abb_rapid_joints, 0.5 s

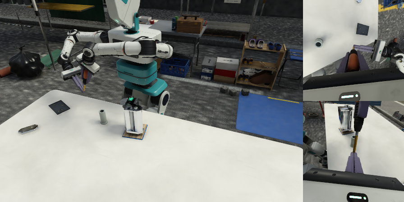R joints 68 84 -83 119 -51 44 -66, 394 -189 162, 18 78 -60, 97 -23 0, 1. L joints 115 14 -103 90 -49 58 -110, 410 -111 277, -11 -49 -86, 9 -87 49, 29. Torso joints 336. Base. Camera 1114 838 887, -68 -45 -58, -54 84 -2
T_ROB_R: MoveAbsJ [68.1,83.8,-83.2,119.4,-51.4,44.0,-66.0], vmax, fine, tool0;
T_ROB_R: g_MoveTo 1.0;
T_ROB_L: MoveAbsJ [114.5,13.9,-102.8,90.4,-48.9,58.3,-109.8], vmax, fine, tool0;
T_ROB_L: g_MoveTo 29.4;
Set_torso [336.2];
Set_base [0.0,0.0,0.0];

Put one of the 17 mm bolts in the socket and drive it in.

T_ROB_R: MoveAbsJ [68.0,83.9,-83.2,119.5,-51.2,43.8,-66.1], vmax, fine, tool0;
T_ROB_R: g_MoveTo 0.5;
T_ROB_L: MoveAbsJ [114.6,14.0,-102.8,90.1,-48.3,58.7,-108.7], vmax, fine, tool0;
T_ROB_L: g_MoveTo 19.4;
Set_base [-0.2,0.0,0.0];
